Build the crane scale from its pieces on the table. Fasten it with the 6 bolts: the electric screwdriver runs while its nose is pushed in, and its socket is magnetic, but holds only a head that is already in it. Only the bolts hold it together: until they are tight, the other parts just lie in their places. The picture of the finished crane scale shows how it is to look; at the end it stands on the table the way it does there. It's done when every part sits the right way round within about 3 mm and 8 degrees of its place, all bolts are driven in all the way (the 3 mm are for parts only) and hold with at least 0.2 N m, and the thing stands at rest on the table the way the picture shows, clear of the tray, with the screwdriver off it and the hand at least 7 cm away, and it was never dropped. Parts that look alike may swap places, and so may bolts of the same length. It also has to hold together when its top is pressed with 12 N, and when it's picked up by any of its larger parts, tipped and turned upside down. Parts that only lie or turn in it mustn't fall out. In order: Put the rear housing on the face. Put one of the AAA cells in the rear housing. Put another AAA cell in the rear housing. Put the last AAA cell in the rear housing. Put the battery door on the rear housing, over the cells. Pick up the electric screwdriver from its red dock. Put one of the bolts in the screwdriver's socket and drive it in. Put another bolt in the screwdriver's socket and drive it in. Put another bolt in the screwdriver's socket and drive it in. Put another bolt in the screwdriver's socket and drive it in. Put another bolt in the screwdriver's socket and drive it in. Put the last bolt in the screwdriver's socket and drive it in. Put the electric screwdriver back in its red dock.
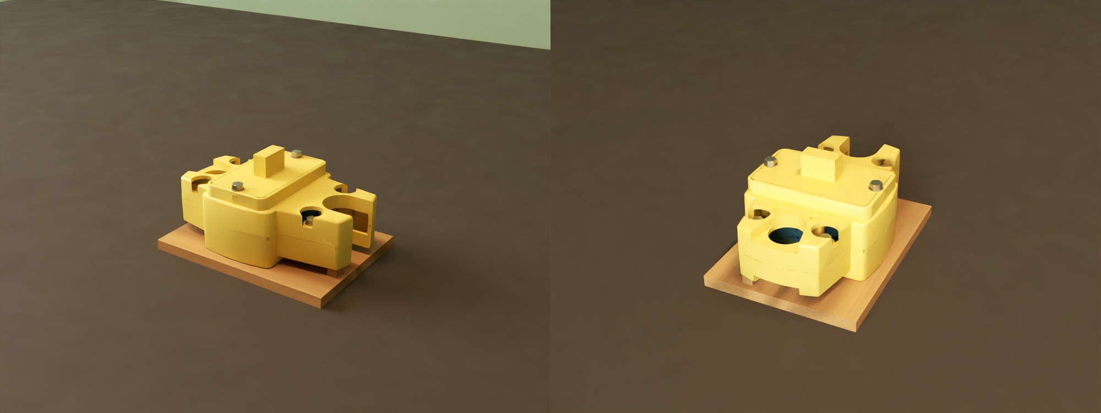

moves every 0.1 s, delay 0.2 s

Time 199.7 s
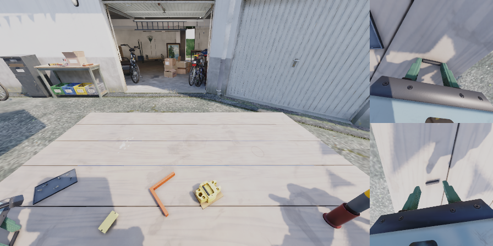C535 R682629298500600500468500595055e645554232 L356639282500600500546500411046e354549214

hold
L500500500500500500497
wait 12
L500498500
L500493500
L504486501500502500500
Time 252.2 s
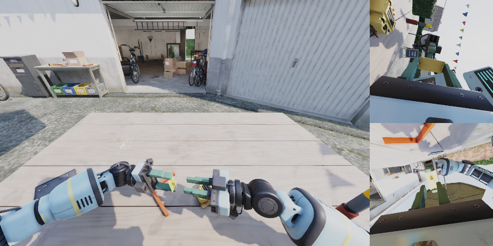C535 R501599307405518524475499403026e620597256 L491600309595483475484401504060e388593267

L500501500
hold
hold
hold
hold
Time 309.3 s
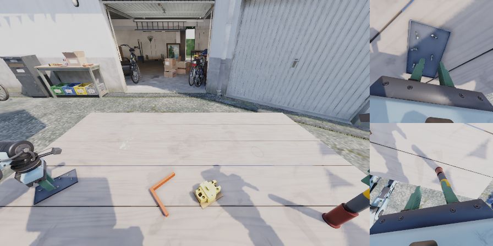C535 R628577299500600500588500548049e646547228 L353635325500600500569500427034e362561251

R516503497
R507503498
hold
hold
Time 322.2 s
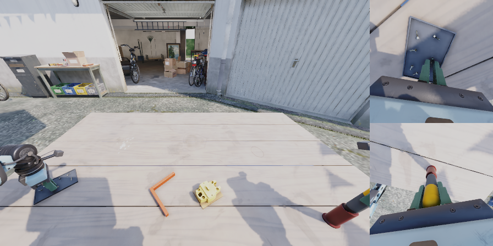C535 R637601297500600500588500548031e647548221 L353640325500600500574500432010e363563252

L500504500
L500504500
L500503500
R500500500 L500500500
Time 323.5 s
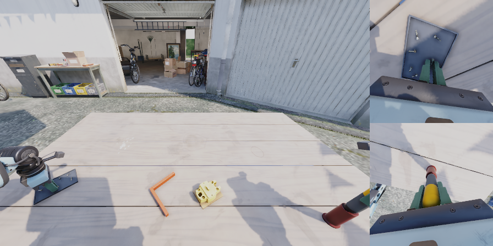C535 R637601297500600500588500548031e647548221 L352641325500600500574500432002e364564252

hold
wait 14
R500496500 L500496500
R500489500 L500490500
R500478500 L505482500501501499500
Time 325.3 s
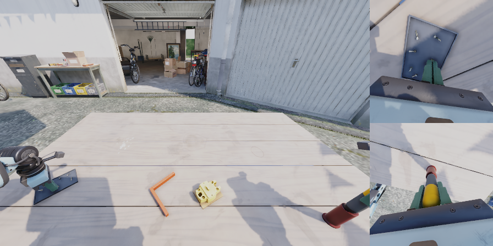C535 R637601297500600500588500548031e647548221 L353641325500600500574500432002e364564252

R500469500 L512476499503503497500
R500464500 L526475500506506494500
R499463500 L541478500509509490500
R499465501 L551483499511511487500
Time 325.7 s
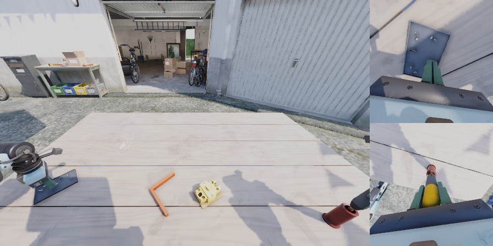C535 R637590297500600500588500548031e647547222 L356633325503600503571500430002e361560247

R500469501 L555487498511512485500
R496478501 L557490499510512485500
R490488501 L557493499510512485500
R479494503 L557495498510512484500
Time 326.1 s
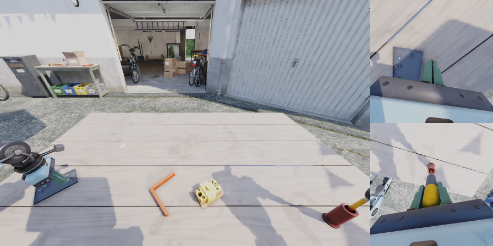C535 R637576297500600500588500548031e647547226 L379626325523596517559500419002e358558240

R467496505 L557496497509512483500
R456497506 L556497497507512483500e502504504
R450497507 L557498497507512483500
R449496507 L556497497506511484500
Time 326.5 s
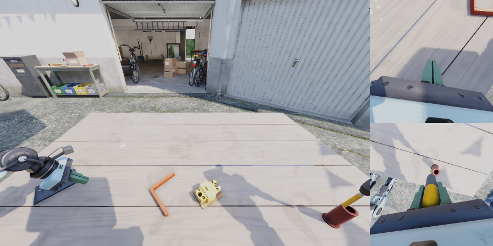C535 R626574299501600500588499548031e646547232 L404623324548585523543500410002e358560239

R448497507 L556498495505511484500
R448497507e490500534 L555498495505511484500
R448497506 L556499494504511484500e509518516
R448497506e485495536 L555499493503510484500
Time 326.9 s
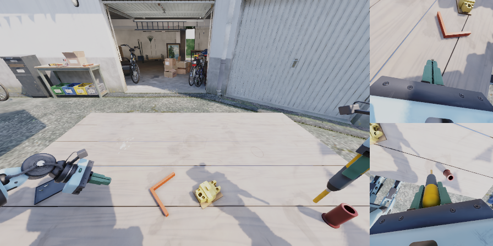C535 R603573302501600500588499548031e642549246 L428622323570568519527500404002e361566244

R448497507e483488535 L554498494503510484500
R449498508e481481533 L554501493502510484500
R448497508e477482534 L554500494501510485500
R448498508e474482534 L554500494501509486500
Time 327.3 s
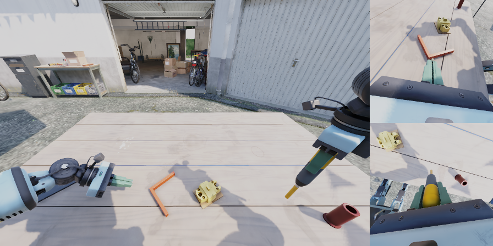C535 R580571304501600500588499548031e634543261 L453621319587549509511500401002e367575252

R449499508e471483533 L553502494500509487500
R448499507 L553503493499508487500
R448498507 L552502494500507488500
R447498508e461491531 L549503494500506491500
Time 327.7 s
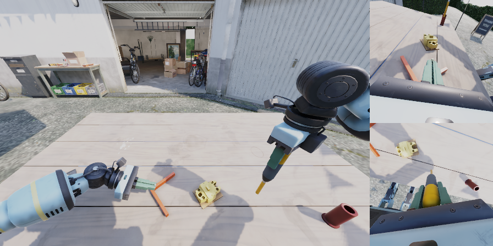C535 R557572308501600500588499548031e621537276 L477623317596529496496499400002e380589261

R449499508 L542503494499504494500
R449499507 L531503495499503496500
R448500507 L520502497
R448501507e455494519 L510501499
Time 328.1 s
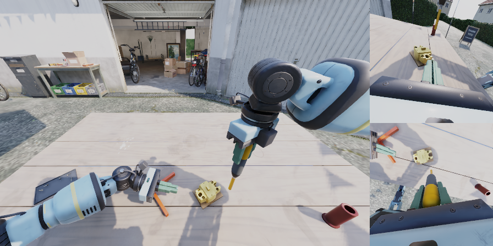C535 R534572311500600500588500548031e603534289 L497624315598516488488499401002e392598267

R448501507 Le501501502
R453502506e457496512
R458506505 L499503499500500500500e497503500
R469502505e472495505
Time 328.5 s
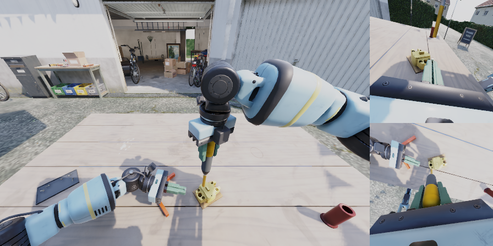C535 R512573314501600499588500548031e582534297 L501625314598516487487499401002e394599267

R483511502
R492500502
hold
hold
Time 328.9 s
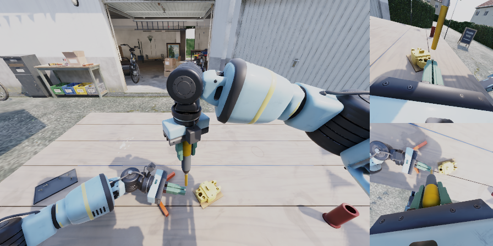C535 R500574316500600500588500548031e574533298 L501624315598515488487500401002e394598268

hold
hold
hold
hold
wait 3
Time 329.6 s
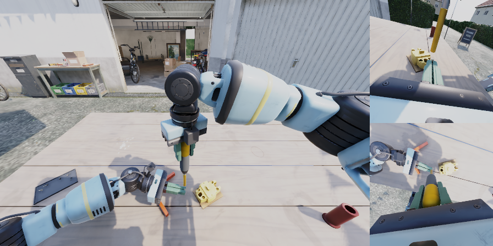C535 R500575316500600500588500548031e574533298 L501624314598515488487500401002e394598268

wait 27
R500500500
R500502499
R501504498
R501505498
R500505498
R500504498
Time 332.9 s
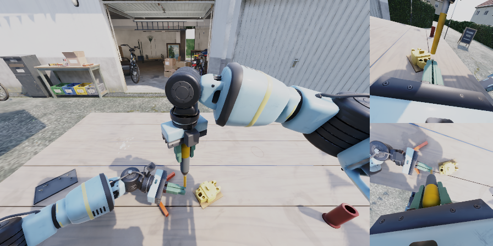C535 R500577315500600500588500548031e574534298 L501624314598515488487500401002e394598268

R500504499 L500499500
R500505499
R500505500
R500504500
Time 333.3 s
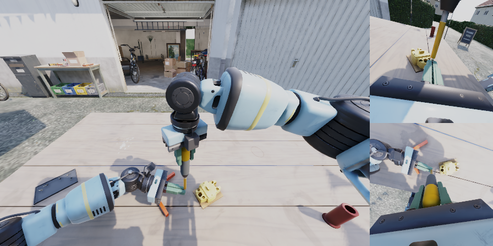C535 R500579315500600500588500548031e575535299 L501624314598515488487500401002e394598268

R500503500
R501504500
R501505500
R500505500
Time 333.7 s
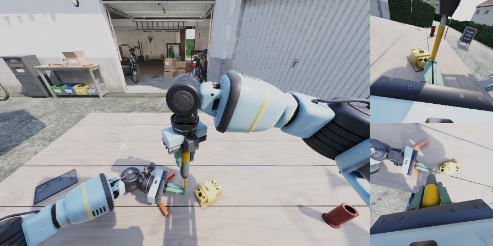C535 R500581315500600500588500548031e575536299 L501624314598516488487500401002e394598268

R500504500
R500499500 L500499500500500500500
hold
R500500500
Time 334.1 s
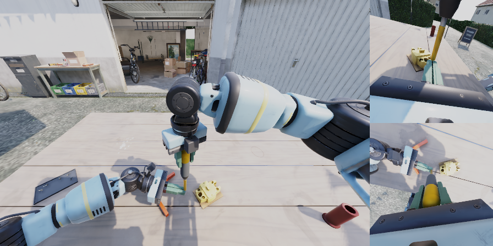C535 R500581315500600500588500548031e575536299 L501625315598517488487500401002e394598268

hold
hold
hold
hold
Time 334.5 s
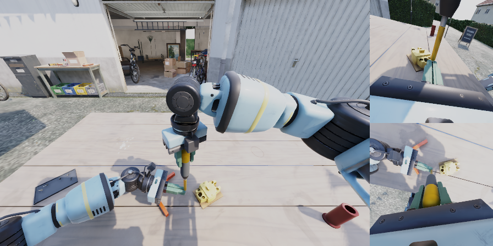C535 R500581315500600500588500548031e575536299 L501624315598517488487500401001e394598268

hold
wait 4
R500497500
R500493500 L500499499500500499500
R499488501 L500499499499500494500
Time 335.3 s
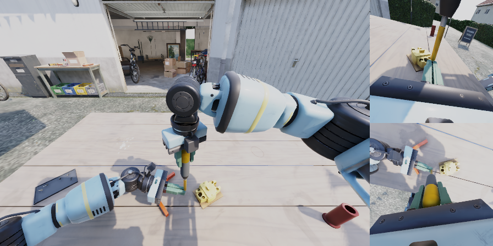C535 R500581315500600500588500548031e575536299 L501624315598516488487500401002e394598268

R498486502 L500498499499500489500
R498488503 L500498500499500491500
R498490502
R499494501
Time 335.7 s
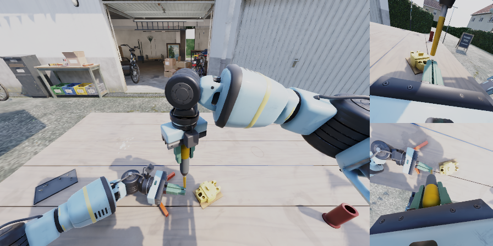C535 R500576316500600500588500548031e574534298 L501623314599505487487500401002e396603265

hold
L500501500
hold
hold
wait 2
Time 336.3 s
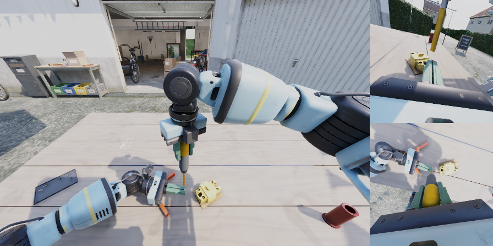C535 R499575316500600500588500548031e573533298 L501624314599505487487500401002e396603265

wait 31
R500500500
R500502499
R501504498
R501504497
R501504498
R500505498
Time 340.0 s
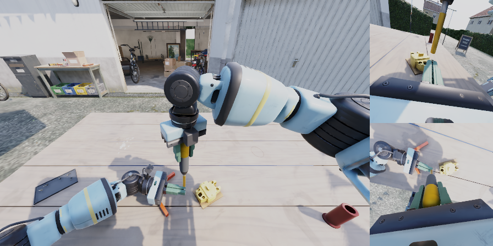C535 R500576315500600500588500548031e574534299 L501624314599505487487500401002e396603265

R500505498
R501504499 L500499500
R501504499
R500504499
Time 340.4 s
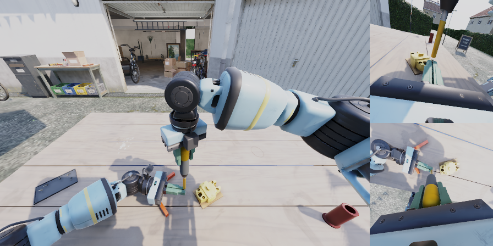C535 R500579314500600500588500548031e574535299 L501623314599505487487500401002e396603265

R500504500
R500503500
R500503500
R500504500
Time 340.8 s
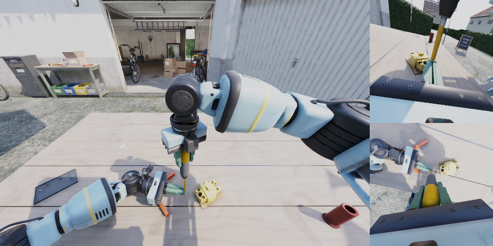C535 R500580314500600500588500548031e575536299 L501624314599505487487500401002e396603265

R500504500
R500504500
R500504500
R500505500
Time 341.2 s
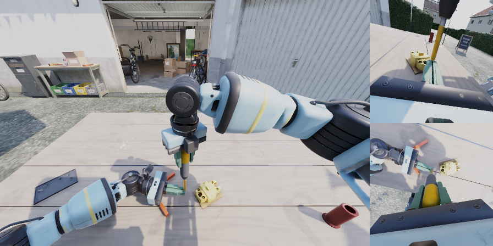C535 R500581314500600500588500548031e575537299 L500624314599506487487500401002e396603265

R500505500
R500505500
R500505500
R500499500500500500500 L500499500500500500500
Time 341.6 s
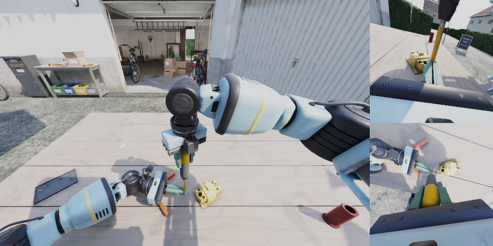C535 R500582314500600500588500548031e575537299 L501624314599506487487500401002e396603265

L500499500
hold
hold
hold
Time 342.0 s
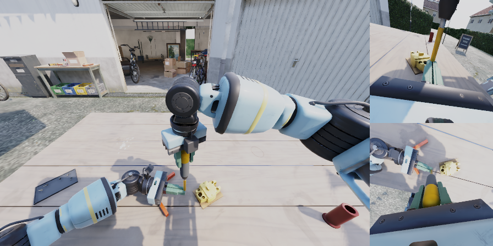C535 R500581315500600500588500548031e574537299 L501624314599506487487500401001e396602266

hold
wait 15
L500499500500500499514
L500499500500500499512
L500499500500500500500
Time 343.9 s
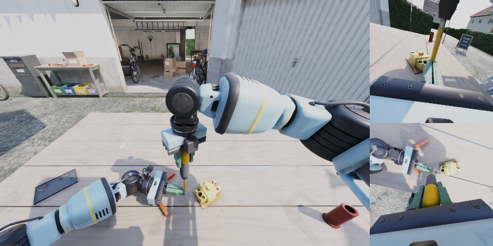C535 R500581315500600500588500548031e574537299 L500624314599506487487500401007e396603265

hold
R500498500 L500501500500500500505
R500494500 L499501500
R500488500 L498501500500500500511
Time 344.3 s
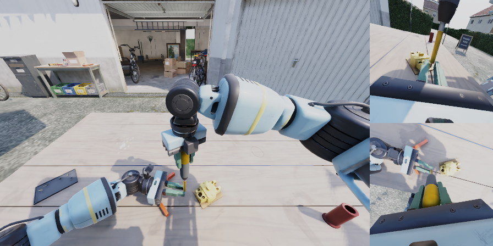C535 R500582314500600500588500548031e575537299 L501624314599506487487500401015e396602266

R501480500 L501500500500500501500
R503474501 L505500499500500503509
R511477505 L513499498501500505500
R520485509 L521498497501499507509
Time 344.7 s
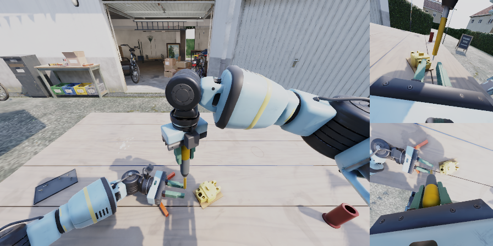C535 R500574315500600500588500548031e574534298 L501624314599507487487500401035e396602266

R527493513 L526498496501499509500
R529497514 L527499497501499509509
R530499514 L527498497501500509500
R530499513e523500494 L527498497501500510507
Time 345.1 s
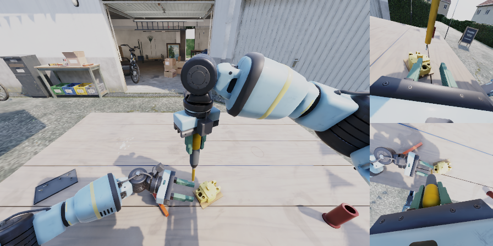C535 R511570320500600500588500548031e582533297 L512623313597520488488500401053e399598272

R529498513 L524499498501499509500
R529498514 L521501497501499507500
R526505513 L513504498501500505500
R521513510 L505507499
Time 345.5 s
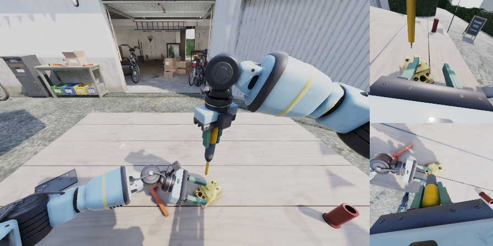C535 R524570326500600500588500548031e591534294 L522623312594532489489500401060e404591281

R513517506 L500509500
R505518502 L499508499
R501517500 L499506499
R500514500 L499507499
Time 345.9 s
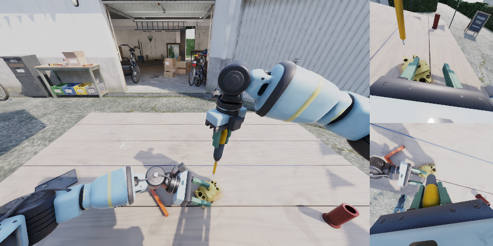C535 R530577329500600500588500548031e596538293 L524625312594534489489500401060e406591281

R500508500e502501499
R500502500
hold
hold
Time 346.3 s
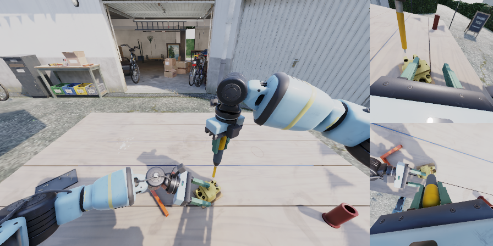C535 R530582329500600500588500548031e597540293 L524626312594533490489502401060e406593281

hold
R500499501
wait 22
R500501500
R500504500
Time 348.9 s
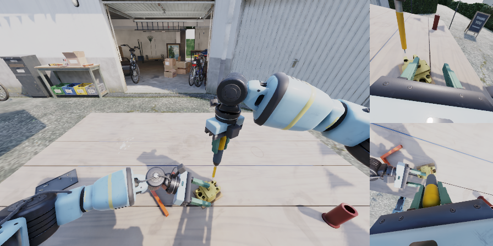C535 R530582329500600500588500548031e597540293 L524626312594533490489502401060e406593281

R500509501
R501515501
R501517500
R500513500
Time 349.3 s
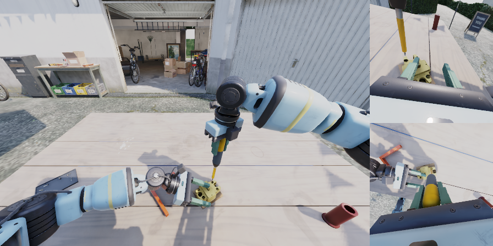C535 R530586329500600500588500548031e597542293 L524626312594533490489502401060e406593281

R500508501
R500505501
R500503501
R501502501
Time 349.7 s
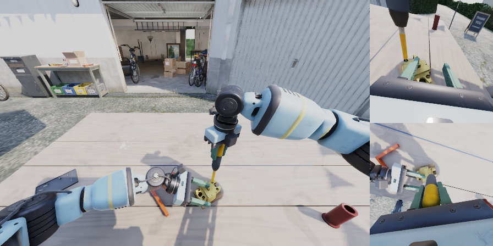C535 R530590329500600500588500548031e598545293 L524626312594533490489502401060e406593281

R501501500
hold
hold
hold
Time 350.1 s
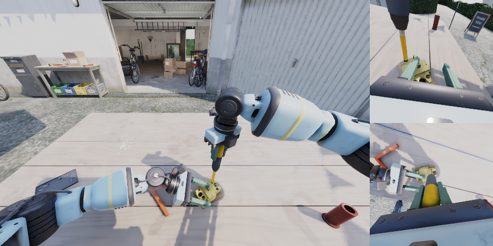C535 R530591329500600500588500548031e598545293 L524626312594533490489502401060e406593281

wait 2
R500500501
R500501501
R500503502
R500503502
R500502502
R500501500
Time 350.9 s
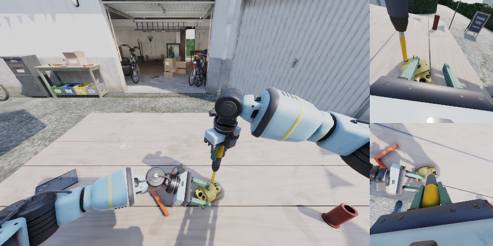C535 R530592330500600500588500548031e598546293 L524626312594533490489502401060e406593281

R500500497501500500500
R499500498
R498501502
R500500502
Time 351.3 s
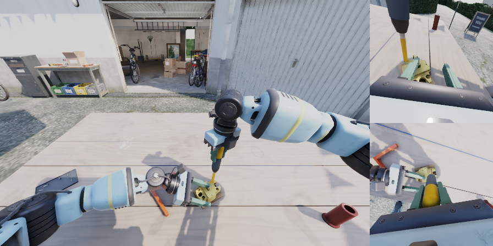C535 R530593329500600501588499548031e598546293 L524626312594533490489502401060e406593281

R503500500
R501500499
R498500499
R498500501
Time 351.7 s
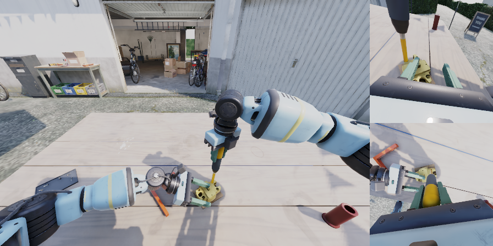C535 R531593329500600500588500548031e598546293 L524626312594533490489502401060e406593281

R502500503
hold
R501501501
R499502500
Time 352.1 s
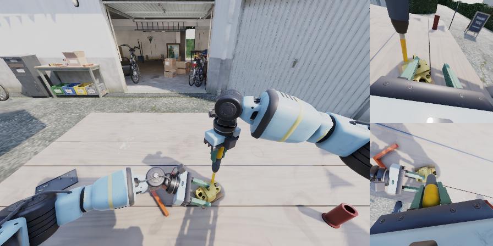C535 R531593329500600500588500548031e598547293 L524626312594533490489502401060e406593281

R499503500
R500504501
R500504501
R500504501
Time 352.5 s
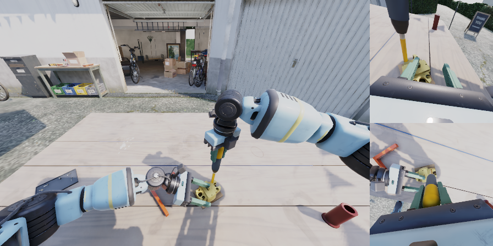C535 R530593329500600500588500548031e598547293 L524626312594533490489502401060e406593281

hold
hold
hold
hold
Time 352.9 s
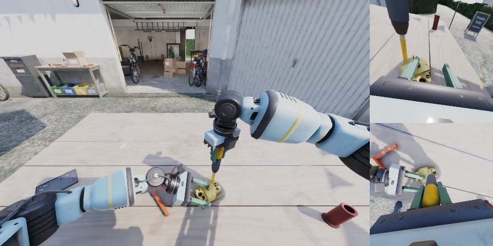C535 R530593329500600500588500548031e598547294 L524626312594533490489502401060e406593281

hold
R500504501
hold
hold
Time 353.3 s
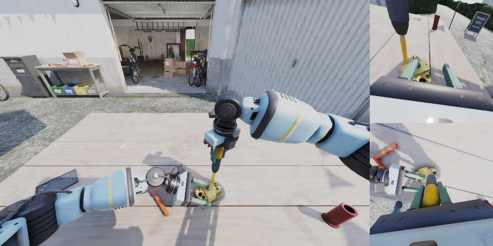C535 R530594329500600500588500548031e598547294 L524626312594533490489502401060e406593281

hold
hold
hold
hold
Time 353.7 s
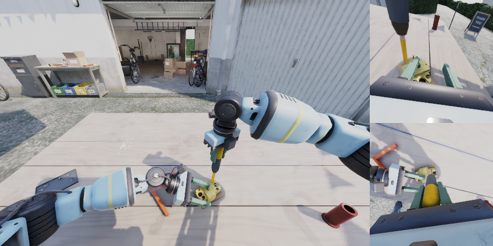C535 R530594329500600500588500548031e598547294 L524626312594533490489502401060e406593281

hold
hold
hold
R500504501
